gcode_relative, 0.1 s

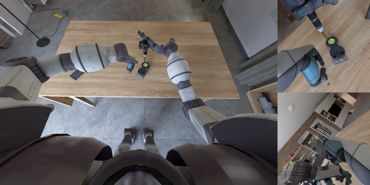R 629 41 1009, -57 82 5, 82 57 1, 0, tips 86 116 98, 31 47 80, 7 45 73. L 569 96 831, -25 6 -97, -93 25 26, 0, tips 24 -44 133, 27 -73 136, 8 -54 93. Base. Camera 109 3 1503, 36 2 -93, 6 -100 0

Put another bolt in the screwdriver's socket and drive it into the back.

T1 G91 G1 X0.0 Y0.0 Z-1.0
